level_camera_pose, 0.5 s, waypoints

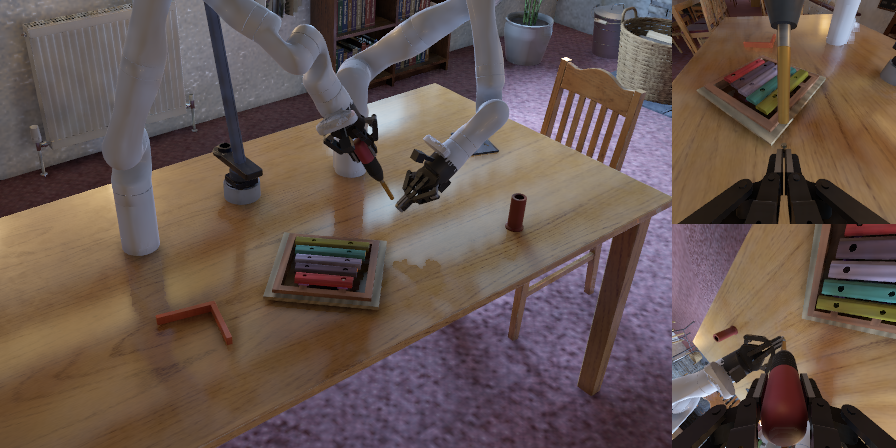R 75 851 1602, 44 87 23, -89 44 5, 35. L 189 1029 1664, -69 61 -37, -48 0 88, 2. Camera 1126, 1 55 84, 100 -2 0
R519713651544587523411544505035 L547757666431561463452500588002

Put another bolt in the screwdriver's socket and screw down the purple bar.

R521717652544587523411544505000 L547757666431561463452500588000
